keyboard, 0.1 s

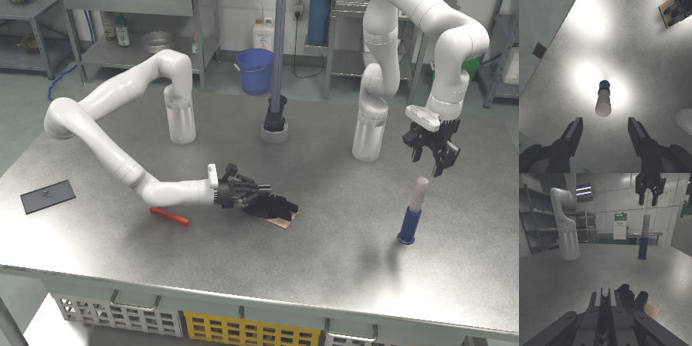R 9 907 1016, 98 12 19, 19 2 -98, 9. L 415 704 893, 0 100 0, -48 0 88, 62. Camera 978, 0 64 77, 100 0 0

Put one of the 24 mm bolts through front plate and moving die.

R> f1 s1 x1
